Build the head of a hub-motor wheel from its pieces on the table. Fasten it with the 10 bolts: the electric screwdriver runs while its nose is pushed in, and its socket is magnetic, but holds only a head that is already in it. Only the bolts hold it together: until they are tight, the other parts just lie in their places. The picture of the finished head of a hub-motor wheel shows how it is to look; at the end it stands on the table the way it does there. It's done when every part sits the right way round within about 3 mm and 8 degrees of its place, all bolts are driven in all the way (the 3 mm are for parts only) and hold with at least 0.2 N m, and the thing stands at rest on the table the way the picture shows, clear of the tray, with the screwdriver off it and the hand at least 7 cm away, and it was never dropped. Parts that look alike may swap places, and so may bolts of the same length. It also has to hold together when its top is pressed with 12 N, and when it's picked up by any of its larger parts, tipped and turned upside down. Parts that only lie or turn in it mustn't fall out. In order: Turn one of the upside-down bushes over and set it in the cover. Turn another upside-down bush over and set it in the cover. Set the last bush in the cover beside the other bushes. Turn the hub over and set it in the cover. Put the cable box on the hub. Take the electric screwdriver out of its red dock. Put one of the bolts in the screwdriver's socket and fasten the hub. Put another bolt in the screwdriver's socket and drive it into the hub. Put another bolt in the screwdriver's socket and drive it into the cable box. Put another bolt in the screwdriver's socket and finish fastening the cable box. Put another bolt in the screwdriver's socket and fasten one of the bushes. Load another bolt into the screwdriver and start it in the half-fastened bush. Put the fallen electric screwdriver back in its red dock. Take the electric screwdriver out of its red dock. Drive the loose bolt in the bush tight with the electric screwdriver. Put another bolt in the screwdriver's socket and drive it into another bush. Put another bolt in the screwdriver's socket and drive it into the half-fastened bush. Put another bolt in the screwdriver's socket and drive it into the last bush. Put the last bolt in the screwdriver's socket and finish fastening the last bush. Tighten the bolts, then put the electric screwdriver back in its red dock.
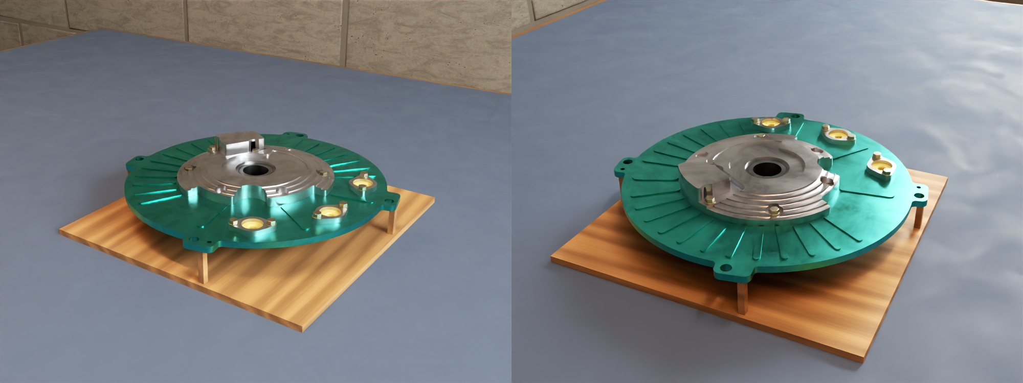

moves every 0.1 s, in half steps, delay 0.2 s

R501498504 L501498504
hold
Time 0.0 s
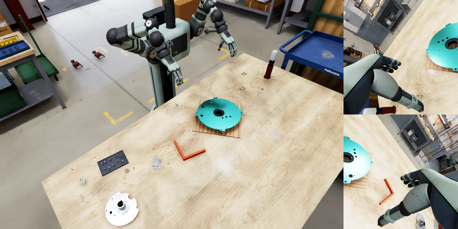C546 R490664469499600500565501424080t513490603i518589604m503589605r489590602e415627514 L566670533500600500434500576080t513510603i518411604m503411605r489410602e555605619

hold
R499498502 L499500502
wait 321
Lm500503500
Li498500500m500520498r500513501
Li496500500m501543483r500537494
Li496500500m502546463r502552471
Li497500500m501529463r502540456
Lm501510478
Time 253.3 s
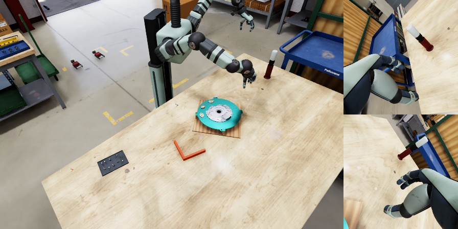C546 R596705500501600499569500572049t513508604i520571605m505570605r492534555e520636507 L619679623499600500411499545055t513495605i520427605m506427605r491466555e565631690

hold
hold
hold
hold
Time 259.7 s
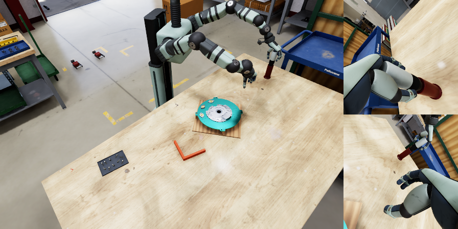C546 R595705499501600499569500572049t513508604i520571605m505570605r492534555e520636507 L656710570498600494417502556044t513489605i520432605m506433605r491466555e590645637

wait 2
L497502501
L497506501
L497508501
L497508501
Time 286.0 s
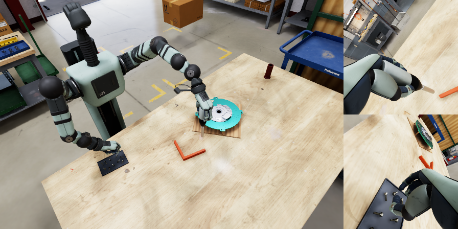C546 R404738410499600500593501535007t514525591i515554592m505537563r492534556e371626413 L520678413497600495443502582027t512480604i520441605m505441605r491464547e472633496

R501508503
R499502502
hold
hold
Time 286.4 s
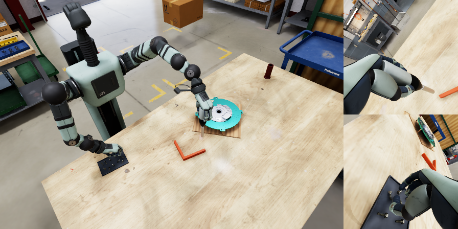C546 R405743410499600500594501535007t514525591i515554592m505537563r492534556e373630411 L520678413497600495443502582027t512480604i520441605m505441605r491464547e472632496

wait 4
Lm500517492
hold
hold
hold
R499500502 Lm498517493
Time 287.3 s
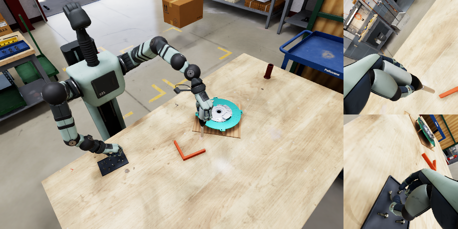C546 R405743410499600500594501535007t514525591i515554592m505537563r492534556e373630411 L520678413497600495443502582027t513481604i520441605m506441605r491464547e472632496

R500506500500498500500
R500512500500496500500
R500516500500496500500
R499518502
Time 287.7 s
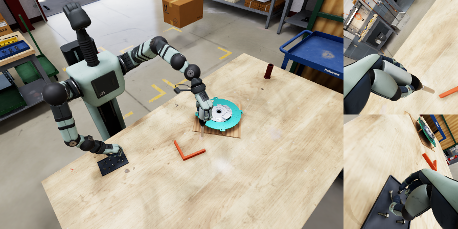C546 R405744410499600500593501536007t514525591i515554592m505537563r492534556e373631410 L520678413497600495443502582027t513480604i520441605m505441605r491464547e472632496

R499516504
R499512504
R497508503
R497504501
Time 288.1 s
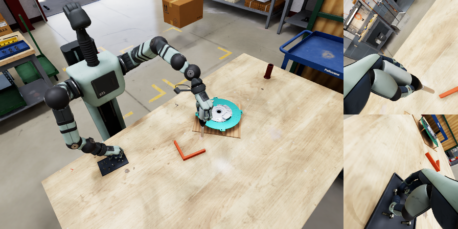C546 R405748410499600500593501537007t514525591i515554592m505537563r492534556e374635408 L520678413497600495443502582027t513480604i520441605m505441605r491464547e472632496

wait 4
Rt500502500i500498500
R499500502t500503499i500498499m500500499
Rt500505498i500496498m500500498r500500498
Rt501506498i501495498m500500497
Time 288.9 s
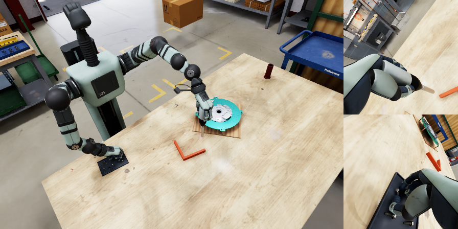C546 R405749410499600500593501537006t514526591i515553592m505537563r492534556e374635407 L520678413497600495443502582027t513480604i520441605m505441605r491464547e472632496

Rt501505498m500500497r500500497
Ri501497499m500500497
R497500501t500503499i500497499m500500497r500500498
Rr500500498
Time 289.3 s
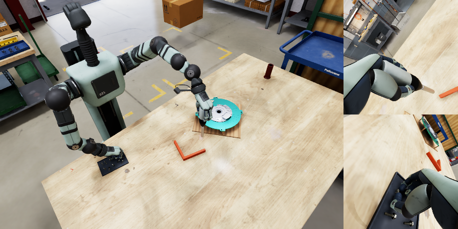C546 R405749410499600500593501537000t515532589i516548590m505537560r492534554e374636407 L520678413497600495443502582027t513480604i520441605m505441605r491464547e472633496

R499500502t500503500i500497500m500500497r500500498
R499502502r500500498
Rt500502500i500498500m500500498r500500498
Rt500501500i500499500m500501498r500500498
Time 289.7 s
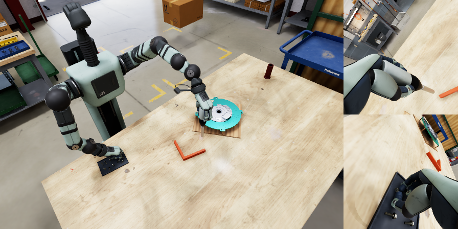C546 R405749410499600500593501537000t515533588i516547590m505537556r492534551e374636407 L520678413497600495443502582027t513480604i520441605m505441605r491464547e472632496

Rm500501499r500501499
hold
Rt500502500i500498500m500500501
Rt500504499i500496499r500501499
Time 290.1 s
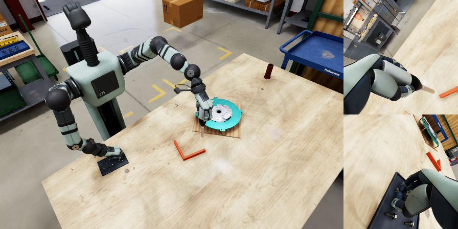C546 R405749410499600500593501537000t515534589i516546590m505538554r492535549e375636407 L520678413497600495443502582027t513480604i520441605m505441605r491464547e472632496

Rm500500499
Rt501505498i501496498 Li498512497
Rr500501499
hold
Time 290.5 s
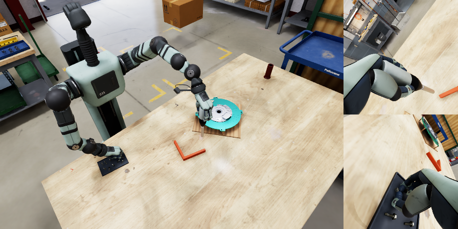C546 R405749410499600500593501537000t515534589i516546590m505538554r492536548e374636407 L520678413497600495443502582027t513480604i520441605m505441605r491464547e472633496

hold
Rt501506497i501494497e486502491
Rt501509495i501492495 Lm500517492
hold
Rt501505498i501495498r500499500
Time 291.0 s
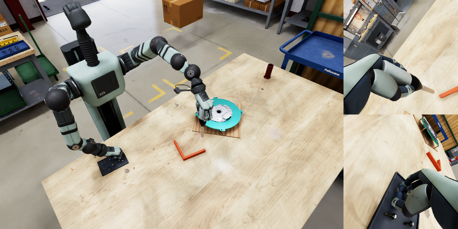C546 R405749410499600500593501537000t515535589i516546590m505538553r492537547e372636406 L520678413497600495443502582027t513480604i520441605m505441605r491464547e472633496

Rt500501500i500498500m500500501r500499501
Rm500499503r500499502 Lm499517493
Rm500499504r500499503
Rr500499503
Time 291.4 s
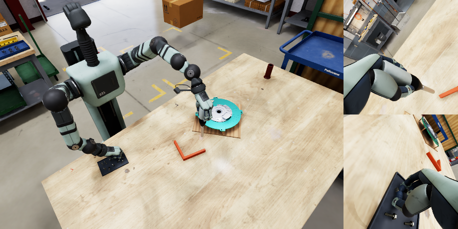C546 R405749410499600500593501537000t515535589i516546590m505538553r492536547e372636406 L520678413497600495443502582027t513481604i520441605m506441605r491464547e472633496

Rm500500502
hold
hold
hold
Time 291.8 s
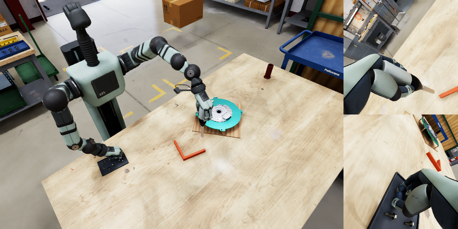C546 R405749410499600500593500537000t515534589i516546591m505537558r492535551e372636406 L520678413497600495443502582027t513481604i520441605m505441605r491464547e472633496

hold
hold
hold
Rm500500501r500500501
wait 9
R498496499 L497494503
R501490498 L495490503
R509476497501502498500t501503499i501497498 L494482506
R518464495504504495500t501504499i501496498m500500499r500500499 L490476511500502500500
R528454490509508490500t501505498 L486470518497504501500
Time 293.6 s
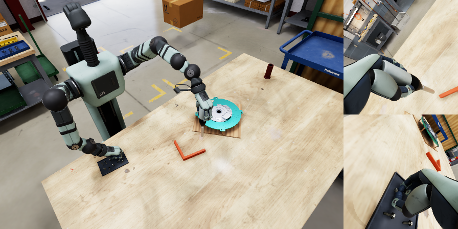C546 R405748410499600500593501537000t515534589i516546591m505537558r492535552e372635407 L520677413497600495443502582027t513481604i520441605m505441605r491464547e472632496

R540450486513512487500i501495497 L482468522497506501500
R554454484515514486500t501506497i501494497m500500499r500500499 L481468525497506501500
R562464484518516483500i501493496m500501498r500500498 L477472531499506502500
R564470485521520482500t501507496r500501498 L475474532499508504500
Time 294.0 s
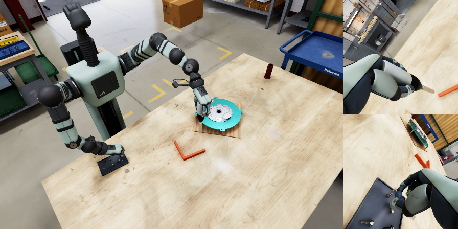C546 R412739408506600506595493532000t515535590i516546591m505537557r492535551e369630408 L518672416496600494446503584027t513481604i520441605m505441605r491464547e472629500

R561472488523520482500t501508495i501492495 L473476531497508503500
R557476491525520483500m500500499 L472480533497508501500
R556480495525520483500t501509495i502491495m500500499r500500499 L472484535497508501500
R555482499525520483500i502490494m500500498 L470488534497510503500
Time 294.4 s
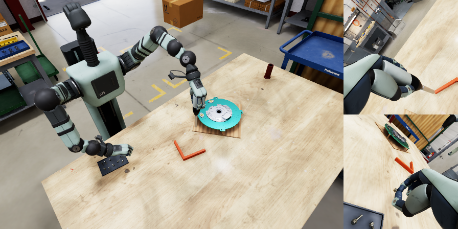C546 R428731404522595522596475514000t515535590i516546591m505537555r492536549e365635403 L512666423494600493451503587027t513481604i520441605m505441605r491464547e473623512

R554482503526518483500t501510494r500500499 L468488534497510503500t502472491
R549482505526518483500t502510494r500501499 L470486534497510503500
R546482509528518486500 L469486536497508503500i498511497
R543484510528516486500m500500499 L469488536497508503500t502472490
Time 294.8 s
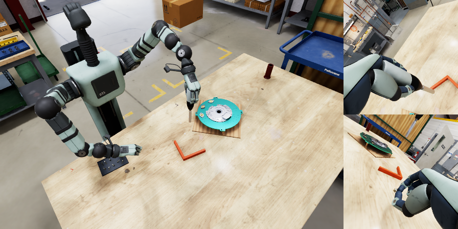C546 R441727405537586536593463493000t515535590i516546591m506537554r492536548e365643399 L506664430492599491457505590027t513481604i520441605m505441605r491464547e475622523

R542484512528516486500 L470490534497510501500
R542486514529516488500 L471490531497510501500
R541488516529514488500 L471490531497508503500
R537490521529512488500 L471492531497508503500e510512533
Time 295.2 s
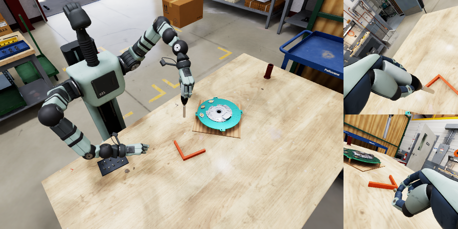C546 R451724407549574546587457476000t515535590i516546591m506537553r492536547e366648397 L500662436490599489462506592027t513481605i519441605m505441605r491464547e476622531

R536490524531512489500 L470496532497510501500
R533492528531512489500 L470496534497510501500
R531492529531512489500 L467496536497508503500
R529492533533510490500 L468496534497508503500
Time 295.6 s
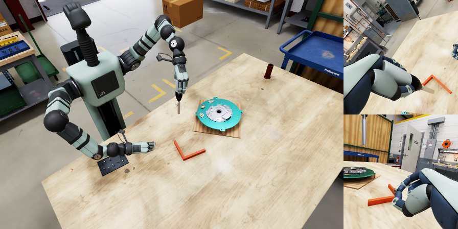C546 R461721412561555557580459455000t515535590i516546591m506537553r492536547e370658395 L494661444487598488470508595027t513481605i519441605m505441605r491464547e477624541

R531492535533508490500 L469496532497510501500t501472490
R530492537534508492500r500500499 L472496527497508501500
R526494538534508492500 L479496520497506501500
R522494541535506490500 L485494514t502472490
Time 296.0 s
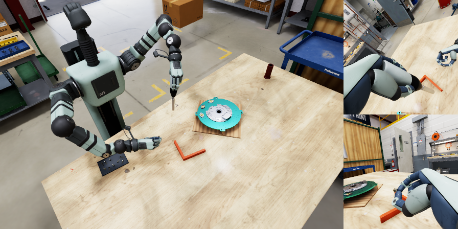C546 R469719420568535564573467440000t515535590i516546591m506537553r492536547e374666396 L487661451485598486476510597027t512481605i519441605m505441605r491464547e478627549

R521494547535504490500 L491494510
R519496552532504492500 L494496506500502500500
R516496556532502492500
R514494559532500492500
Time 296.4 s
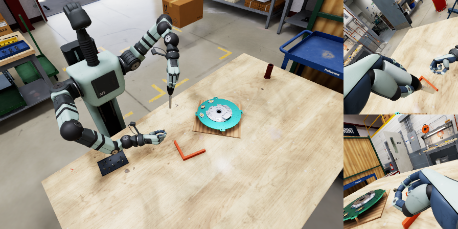C546 R475717429573513567569480430000t515535590i516546591m506537553r492536546e379675398 L485661453484598486478511597027t512481605i519441605m505441605r491464547e478628552

R515494564532500492500 Li499511497
R510494558527500494500
R505494550523500495500
R501494534516500497500
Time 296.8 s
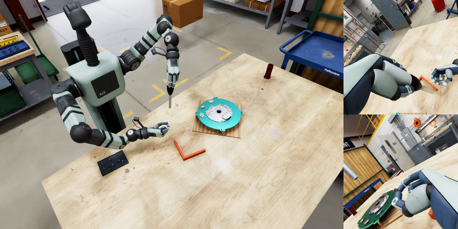C546 R478715441573495568568492427000t515535590i516546591m506537553r492536546e383683401 L485661454484598486478511597027t512481605i519441605m505441605r491464547e478628552

R501498521509500499500
R501498511
R499500504501500498500
hold
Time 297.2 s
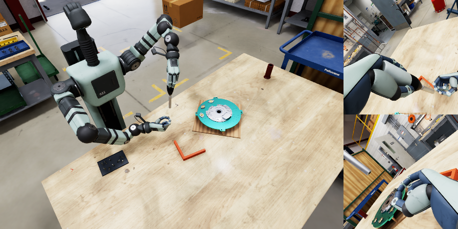C546 R480714449573485567568500426000t515535590i516546591m506537553r492536546e387688405 L485661454484598486478511597027t512481605i520441605m505441605r491464547e478628552

hold
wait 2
Lt503472490
hold
hold
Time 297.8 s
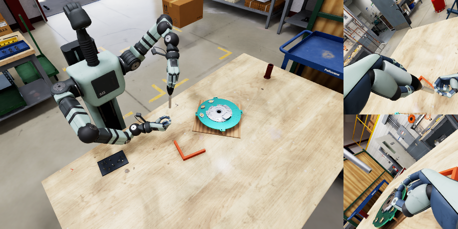C546 R480715449573484567567500426000t515535590i516546591m506537553r492536546e387688405 L485661454484598486478511597027t512481605i520441605m505441605r491464547e478628552

hold
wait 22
Rt502510494 L496500501498502499500
L494504500498506499500
L494512500498512499500
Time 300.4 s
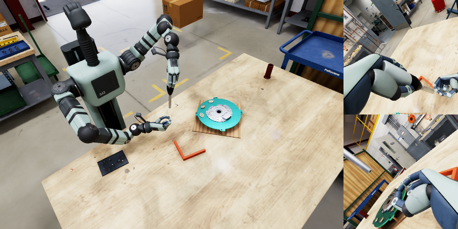C546 R480715449573484567567500426000t515535590i516546591m506537553r492536546e387688405 L485661454484598486479511597027t512481605i520441605m505441605r491464547e478629552

L494520500496516499500
L491528501494522498500
L489530501494526498500
L492526499494524498500
